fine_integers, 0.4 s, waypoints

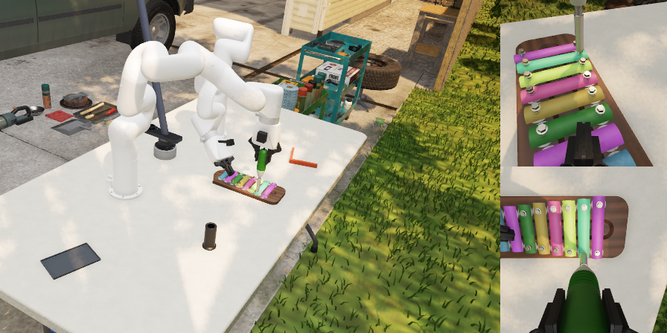R 487 -45 189, 0 0 -100, 100 3 0, 35. L 331 -3 49, 78 -26 -56, -31 -95 1, 0. Camera 1058 -1475 1010, -35 80 -49, 88 46 12
48730,-4500,18944,21818,22584,-7,3549,33100,-294,4871,26214,-4097,13806,0

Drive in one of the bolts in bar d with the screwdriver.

48728,-4850,18859,21928,22688,89,2562,33035,2,4385,26341,-4137,13703,72
